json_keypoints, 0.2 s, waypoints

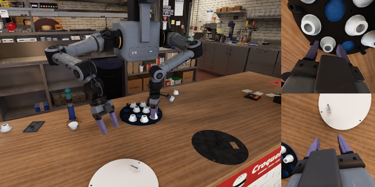R 518 -408 150, 37 18 -91, 45 -89 0, 62. L 336 -52 40, 0 0 -100, -70 71 0, 62. Base. Camera 1168 -594 597, -82 43 -38, 47 88 0
{"right": {"points": [473.6, -430.0, 259.2, 499.1, -371.7, 149.5, 536.1, -444.7, 149.9]}, "left": {"points": [336.3, -51.4, 159.8, 307.2, -22.6, 39.9, 364.5, -80.9, 39.8]}, "base": [0.0, 0.0, 0.000]}

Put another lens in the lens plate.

{"right": {"points": [439.2, -459.1, 260.4, 465.9, -397.1, 151.7, 505.9, -476.1, 152.6]}, "left": {"points": [337.4, -48.7, 199.2, 308.0, -20.0, 79.3, 365.5, -78.0, 79.1]}, "base": [-0.1, -0.1, 0.000]}
